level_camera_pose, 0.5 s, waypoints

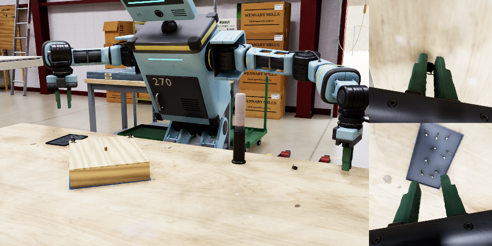R -487 261 1475, 0 100 0, 99 0 17, 29. L 484 377 1057, 0 100 0, -61 0 -79, 11. Base. Camera 1168, 0 22 97, 100 1 0
R378565619500600500599500517029 L621594514500600500439500421011 B500500500

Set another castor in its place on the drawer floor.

L621575515500600500439500421010
